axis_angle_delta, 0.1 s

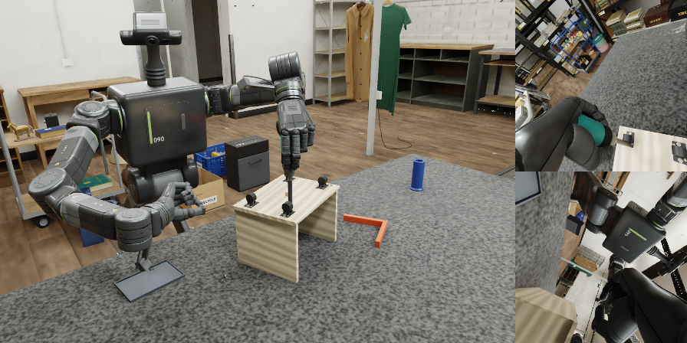R 505 -97 183, 9 98 -15, -99 10 8, 2, tips 18 35 107, 18 59 108, 6 43 74, -10 40 66, -21 39 60. L 658 53 297, 1 2 -100, -87 49 1, 27, tips 15 -21 124, 23 -63 125, 6 -63 125, -10 -43 57, -22 -42 51. Base. Camera 1324 -484 600, -78 52 -35, 57 82 -4

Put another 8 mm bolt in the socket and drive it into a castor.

right position: 0.0 0.0 0.0; thumb: 0.0 0.0 0.0; index: 0.0 0.0 0.0; middle: 0.0 0.0 0.0; ring: 0.0 0.0 -0.1; little: 0.0 0.0 0.0
left position: 0.0 0.1 -0.5; rotation: -0.10 0.96 -0.24 0.3; gripper: 1.3; thumb: 0.1 -2.5 -0.7; index: -0.2 1.1 -0.4; middle: 0.0 1.1 -0.4; ring: 0.0 0.0 0.0; little: 0.0 0.0 0.0
base: 0.0 0.0 0.0
